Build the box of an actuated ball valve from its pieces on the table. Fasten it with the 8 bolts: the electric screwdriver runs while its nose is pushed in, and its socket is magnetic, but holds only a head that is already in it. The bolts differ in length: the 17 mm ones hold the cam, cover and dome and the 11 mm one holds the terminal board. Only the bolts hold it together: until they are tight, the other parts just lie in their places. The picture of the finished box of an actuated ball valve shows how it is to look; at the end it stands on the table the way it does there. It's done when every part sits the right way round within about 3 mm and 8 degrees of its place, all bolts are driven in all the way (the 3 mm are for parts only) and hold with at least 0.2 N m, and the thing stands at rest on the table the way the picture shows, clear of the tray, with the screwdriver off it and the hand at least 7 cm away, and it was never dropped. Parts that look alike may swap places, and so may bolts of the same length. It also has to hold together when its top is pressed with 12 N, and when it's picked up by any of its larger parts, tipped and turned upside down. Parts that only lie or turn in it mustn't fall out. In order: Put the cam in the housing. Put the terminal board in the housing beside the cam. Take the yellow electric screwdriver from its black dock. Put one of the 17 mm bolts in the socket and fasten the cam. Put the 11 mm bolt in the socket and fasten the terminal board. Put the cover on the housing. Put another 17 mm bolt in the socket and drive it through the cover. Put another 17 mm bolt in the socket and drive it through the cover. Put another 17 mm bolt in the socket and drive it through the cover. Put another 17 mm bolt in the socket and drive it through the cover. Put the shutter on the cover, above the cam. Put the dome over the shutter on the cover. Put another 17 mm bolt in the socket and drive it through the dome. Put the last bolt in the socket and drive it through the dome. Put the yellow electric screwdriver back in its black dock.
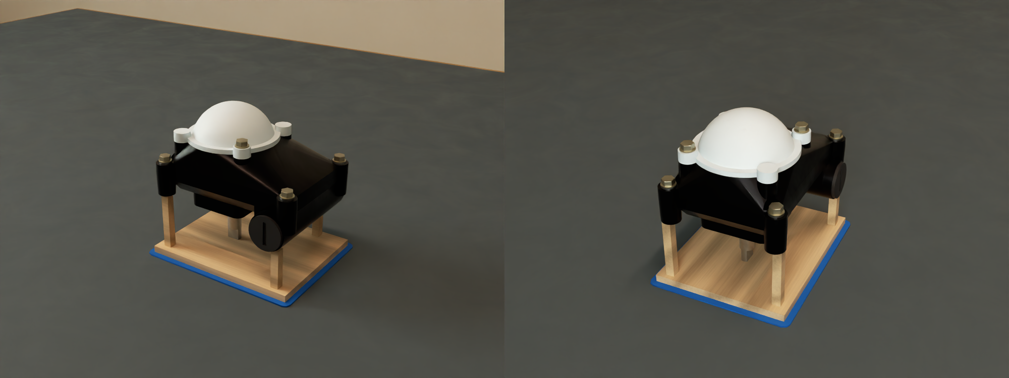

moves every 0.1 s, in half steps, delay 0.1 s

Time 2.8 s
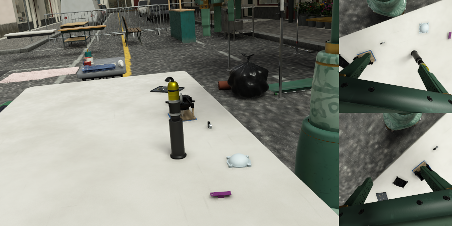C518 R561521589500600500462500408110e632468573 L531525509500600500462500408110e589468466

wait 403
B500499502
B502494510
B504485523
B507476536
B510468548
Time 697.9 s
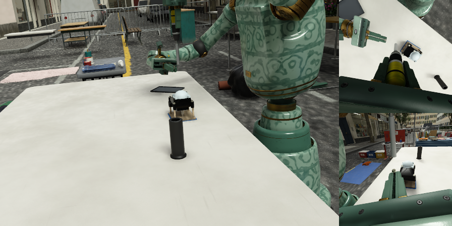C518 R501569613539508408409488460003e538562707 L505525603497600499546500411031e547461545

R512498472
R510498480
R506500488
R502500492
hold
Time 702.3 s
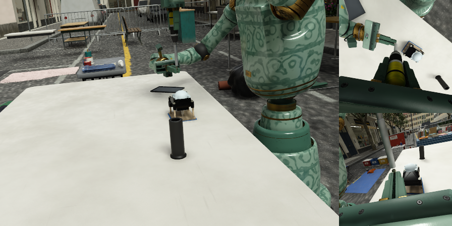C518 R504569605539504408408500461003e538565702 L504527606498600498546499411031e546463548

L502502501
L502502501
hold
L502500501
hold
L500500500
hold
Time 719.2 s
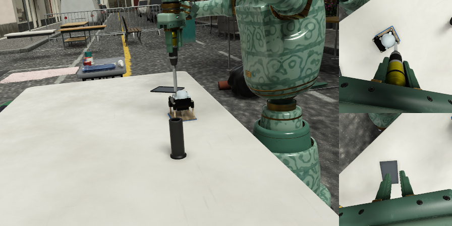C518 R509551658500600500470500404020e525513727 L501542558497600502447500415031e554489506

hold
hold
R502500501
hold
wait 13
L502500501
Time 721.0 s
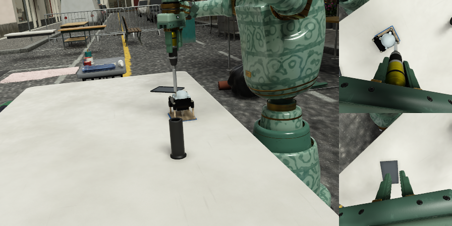C518 R509551658500600501471501404020e525513726 L501542558497600502447500415031e554490506

L501504503
hold
L502500501
L502500501
hold
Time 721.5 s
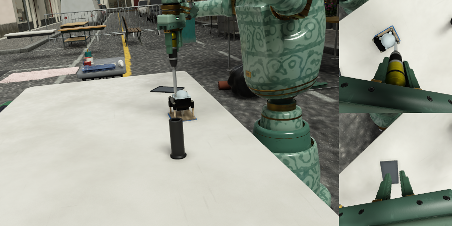C518 R509551658500600501471501404020e525513726 L500543558497600502447500415031e554490506

L502500501
L504498502
hold
L502498501
hold
L500500500501500498500
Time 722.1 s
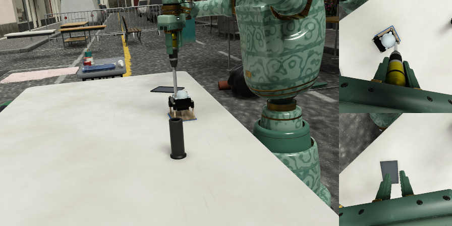C518 R509551658500600501471501404020e525513726 L501544558497600502447500415031e554490506

L502500501
L502502501
L502502501
L502502501
L502502501
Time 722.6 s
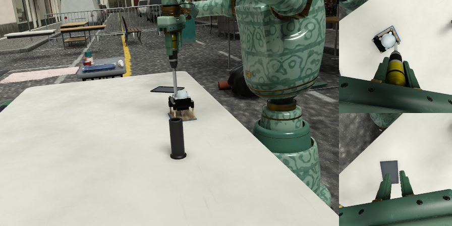C518 R509551658500600501471501404020e525513726 L500545558497600502447500415031e553491506

L504502502
L502502501
hold
L502498501
L504498502
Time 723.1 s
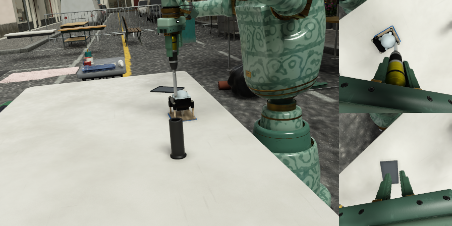C518 R509551658500600501471501404020e525513726 L500546558497600502447500415031e553491506

hold
L506498501
L505498503
L503498504
L501498503
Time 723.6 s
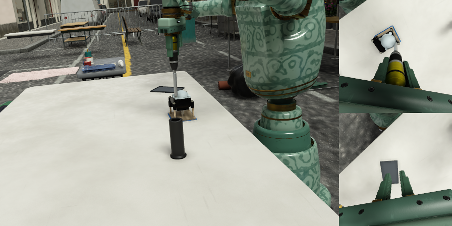C518 R509551658500600501471501404020e525513726 L501546559496600501447499415031e554492506

hold
L500500500
L501500498
L503500499
L504500500
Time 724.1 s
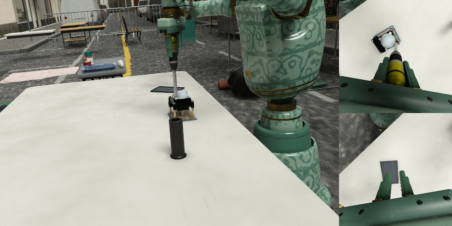C518 R509551658500600501471501404020e525513726 L500546558497600502447500415031e553492506

hold
L502502501
hold
hold
hold
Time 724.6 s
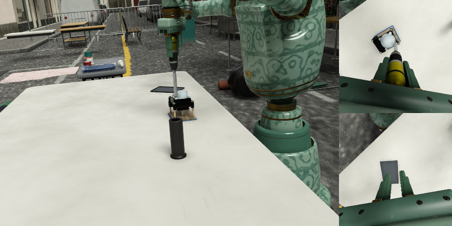C518 R509551658500600501471501404020e525513726 L500546558497600502447500415031e553492506

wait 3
L502504501
L502506501
L502506501
L502508501
hold
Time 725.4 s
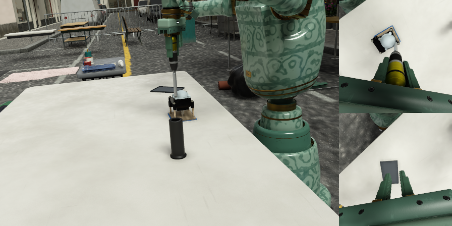C518 R509551658500600501471501404020e525513726 L500547558497600501447499415031e553492506

hold
L502508501
hold
L502508501
hold
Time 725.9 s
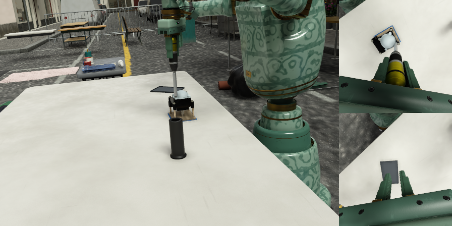C518 R509551658500600501471501404020e525513726 L500547558497600501447499415031e553492506

L502508501
hold
L502510501
hold
hold
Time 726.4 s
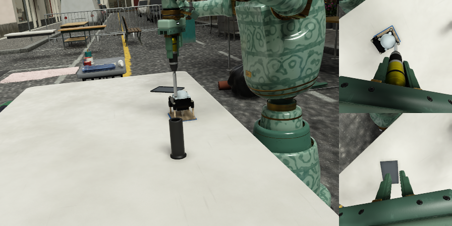C518 R509551658500600501471501404020e525513726 L500548559497600501447499415031e553492506

hold
hold
L502510501
hold
hold
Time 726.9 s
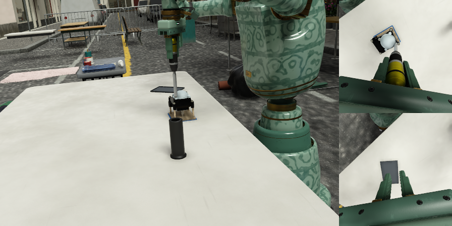C518 R509551658500600501471501404020e525513726 L500548559497600501447499415031e553493506

hold
hold
hold
L502510501
hold
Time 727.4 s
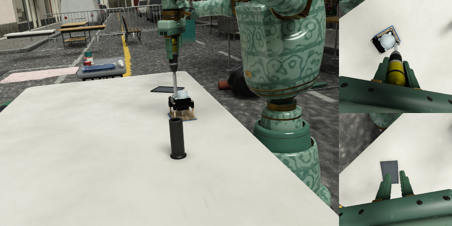C518 R509551658500600501471501404020e525513726 L500548559497600501447499415031e553493506

hold
hold
hold
L502510501
hold
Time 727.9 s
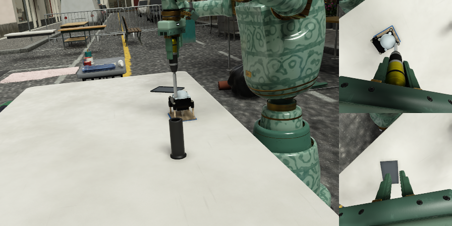C518 R509551658500600501471501404020e525513726 L500548559497600501447499415031e553493506

hold
hold
hold
L502510501
hold
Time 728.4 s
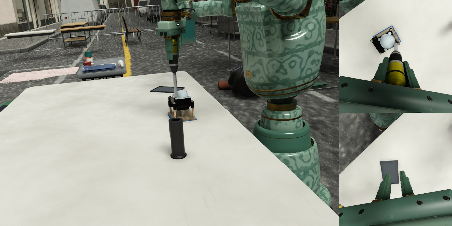C518 R509551658500600501471501404020e525513726 L500549559497600501447499415031e553493506

hold
hold
hold
hold
L502510501
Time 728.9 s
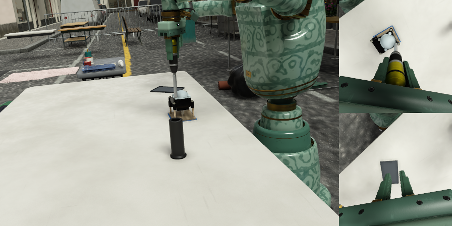C518 R509551658500600501471501404020e525513726 L500549559497600501447499415031e553493506

hold
hold
hold
hold
hold
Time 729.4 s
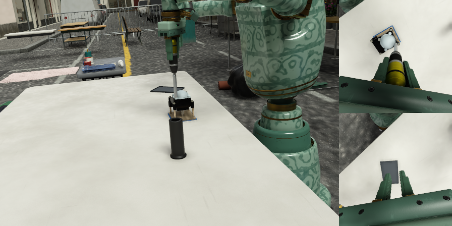C518 R509551658500600501471501404020e525513726 L500549558497600501447499415031e553493506

hold
hold
hold
hold
hold
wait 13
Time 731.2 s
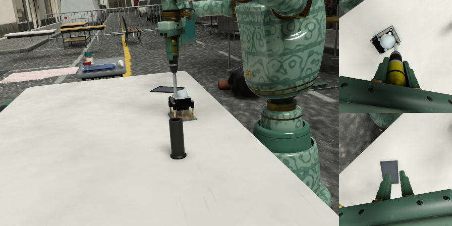C518 R509551658500600501471501404020e525513726 L500549558497600501447499415031e553493506

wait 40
L502506501
L502502501
L504498502
L504496502
L502494501
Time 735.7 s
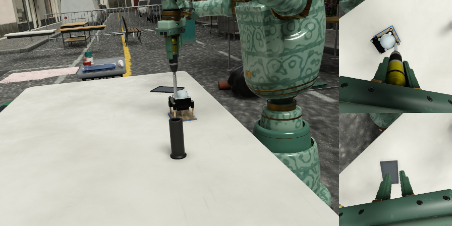C518 R509551658500600501471501404020e525513726 L500548559497600501447499415031e553493506

L502490501
L502482501
L504474502
L504470493500498500500
L500466478500492500500
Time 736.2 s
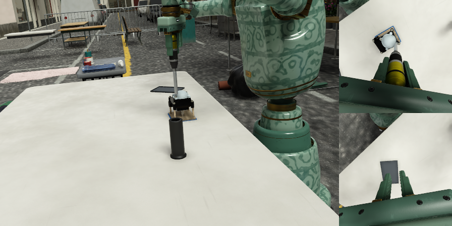C518 R509551658500600501471501404020e525513726 L501544559497600502447500415031e553491506

L500466457500488500500
L499470432500484500500
L500478412500482500500
L501486406500482500500
L501492406498482499500
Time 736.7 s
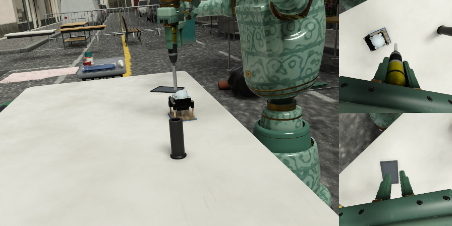C518 R509551658500600500471500404020e525513726 L500537541497600502459501409031e561488501

L501490406498482499500
L502488404498482499500
L503490403497482501500
L503492403499482502500
L503494403500482500500
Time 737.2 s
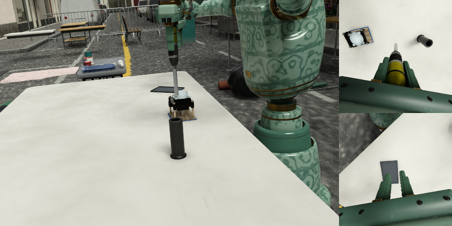C518 R509551658500600500471500404020e525513726 L501535515497600501475500403031e570490494

L502498404498482499500
L503502411497482501500
L502502422499484502500
L501504437500486500500
L497508458498490499500
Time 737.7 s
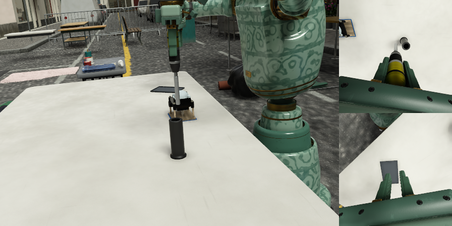C518 R509551658500600501471501404020e525513726 L501536491497600501492501400031e574493491

L498510479497494501500
L499506493499496502500
hold
hold
hold
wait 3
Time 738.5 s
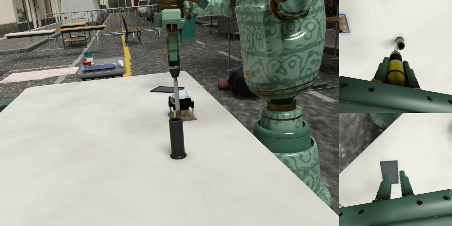C518 R509551658500600501471501404020e525513726 L501538486497600500496500400031e574494491

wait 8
L500500496
L497502489
L494508481
L491516473497498501500
L493530474
L497548487499500502500
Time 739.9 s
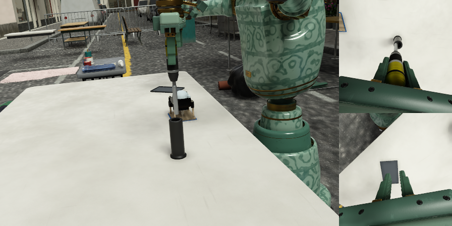C518 R509551658500600501471501404020e525513726 L499540482497600500497500400031e572496491

L499562497
L498566499
L497562501
L499554502
L500540500
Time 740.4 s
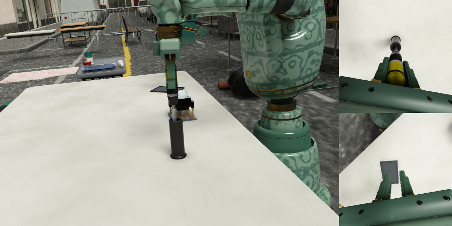C518 R509551658500600501471501404020e525513726 L498557480497600500497500400031e572503491

L502526501
L502516501
L504512502
L504508502
hold
